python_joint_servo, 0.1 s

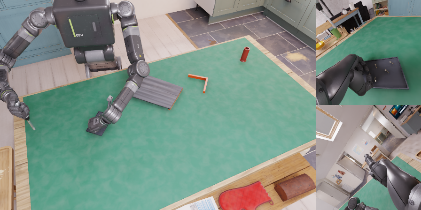R joints 20 53 -19 101 133 -23 14, 525 -219 1065, 17 98 4, 98 -17 6, 0, tips 65 95 80, 22 49 78, 5 47 77, -12 45 76, -29 48 77. L joints 52 9 -52 54 81 -81 -61, 467 9 770, -25 2 -97, 8 100 0, 4, tips 17 -33 106, 18 -61 108, 6 -44 74, -10 -40 66, -21 -39 60. Torso joints 308. Base. Camera 1240 222 1826, -64 10 -76, 14 99 1
right.servo_j([0.351, 0.921, -0.331, 1.764, 2.314, -0.404, 0.251])
right.gripper.move(0.000)
right.move_thumb(0.065, 0.095, 0.080)
right.move_index(0.022, 0.049, 0.078)
right.move_middle(0.005, 0.047, 0.077)
right.move_ring(-0.012, 0.045, 0.076)
right.move_little(-0.029, 0.048, 0.077)
left.servo_j([0.904, 0.159, -0.908, 0.941, 1.416, -1.422, -1.073])
left.gripper.move(0.004)
left.move_thumb(0.017, -0.033, 0.106)
left.move_index(0.018, -0.061, 0.108)
left.move_middle(0.006, -0.044, 0.074)
left.move_ring(-0.010, -0.040, 0.066)
left.move_little(-0.021, -0.039, 0.060)
torso.move(0.308)
base.move(0.000, 0.000, 0.000)

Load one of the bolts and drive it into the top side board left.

right.servo_j([0.354, 0.925, -0.334, 1.764, 2.312, -0.404, 0.253])
right.move_thumb(0.064, 0.095, 0.080)
right.move_index(0.022, 0.050, 0.076)
right.move_middle(0.005, 0.048, 0.075)
right.move_ring(-0.012, 0.045, 0.074)
right.move_little(-0.029, 0.049, 0.076)
left.servo_j([0.991, 0.059, -0.904, 0.699, 1.451, -1.487, -1.179])
left.move_index(0.018, -0.060, 0.107)
left.move_ring(-0.010, -0.040, 0.065)
left.move_little(-0.021, -0.039, 0.059)
